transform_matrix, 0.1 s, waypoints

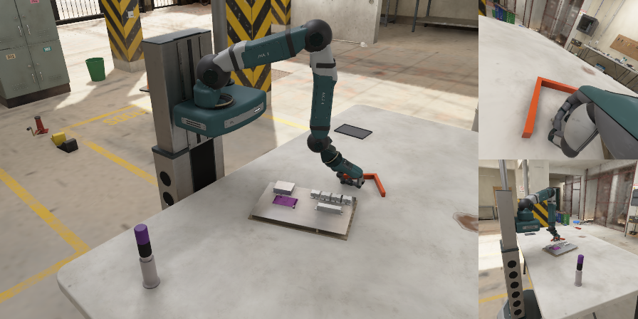R 448 284 -3, -6 28 -96, 98 21 0, 0, tips 18 38 106, 19 52 107, 6 43 74. Base. Camera 968 -932 815, -58 66 -48, 77 64 -4
matrix: -0.202 0.977 -0.062 0.448 0.938 0.212 0.275 0.284 0.282 -0.003 -0.959 -0.003; gripper: 0.000; thumb: 0.018 0.038 0.106; index: 0.019 0.052 0.107; middle: 0.006 0.043 0.074
base: 0.000 0.000 0.000

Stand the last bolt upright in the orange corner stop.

matrix: -0.203 0.977 -0.063 0.448 0.937 0.212 0.276 0.284 0.283 -0.003 -0.959 0.001; thumb: 0.018 0.040 0.105; index: 0.019 0.049 0.107; middle: 0.006 0.043 0.071
